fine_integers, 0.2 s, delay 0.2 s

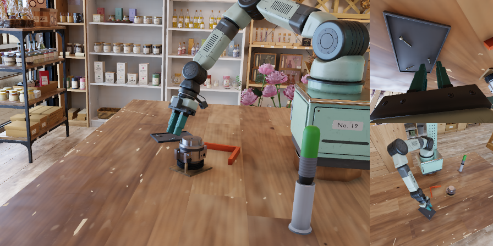R 494 -186 36, 27 34 -90, -78 63 0, 25. Camera 312 1167 430, 10 -96 -26, -99 -11 3
49371,-18567,3570,-11768,24536,2735,2529

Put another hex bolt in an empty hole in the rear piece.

49418,-18972,3212,-10725,22302,4030,1234
